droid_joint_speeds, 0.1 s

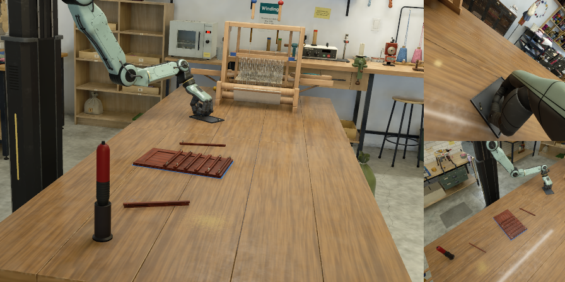R joints -64 29 69 -33 -84 69, 447 526 3, -2 1 -100, 100 -9 -2, 0, tips 23 49 128, 25 64 130, 8 53 80, -14 50 71. Torso joints 610. Base. Camera 1140 -1741 566, -26 93 -28, 96 29 7

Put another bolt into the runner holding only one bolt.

[0.00, 0.00, 0.03, 0.00, -0.02, -0.01, 1.00, 0.000, 0.000, 0.000, 0.000, 0.000, 0.000, 0.000, 0.005, -0.009, 0.000, 0.000, 0.000, 0.000, 0.000, 0.000, 0.00]
